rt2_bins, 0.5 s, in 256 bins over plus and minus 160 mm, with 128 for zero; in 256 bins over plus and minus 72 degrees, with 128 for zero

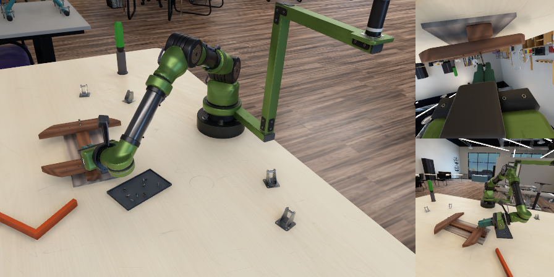R 470 81 84, 16 -91 -38, 99 16 2, 6. Camera 602 977 674, -42 -74 -54, -88 47 3

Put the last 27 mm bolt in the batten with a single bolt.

0 129 125 126 138 129 128 255
